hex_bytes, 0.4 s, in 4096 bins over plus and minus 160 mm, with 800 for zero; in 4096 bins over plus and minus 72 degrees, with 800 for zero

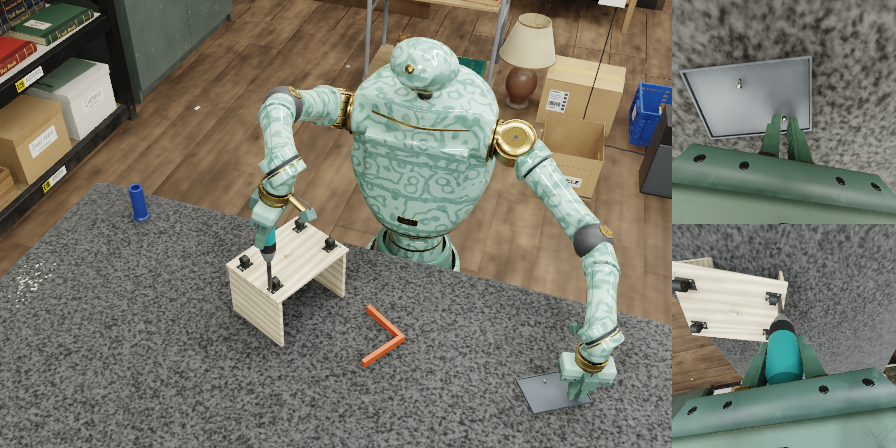R -138 988 1072, -23 97 8, -33 0 -94, 37. L 571 1308 900, 0 100 0, 99 0 -10, 11. Base. Camera 2087, 1 66 75, 100 -2 0

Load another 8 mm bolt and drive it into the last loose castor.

7F47E380D800800800FFF8067FB819800800800E0E800800800
